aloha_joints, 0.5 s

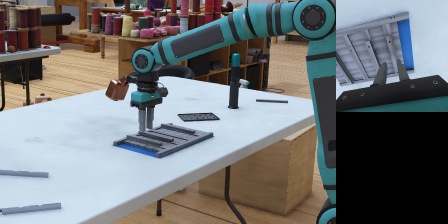R joints -8 8 105 0 66 11, 713 95 67, 1 0 -100, 6 100 0, 26. Base. Camera -322 1526 572, 54 -81 -25, -83 -56 2
[-0.144, 0.139, 1.825, 0.003, 1.150, 0.198, 0.24, 0.000, 0.000, 0.000]

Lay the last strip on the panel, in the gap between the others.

[0.030, 0.071, 1.895, 0.007, 1.154, -0.040, 0.28, 0.000, 0.000, 0.000]
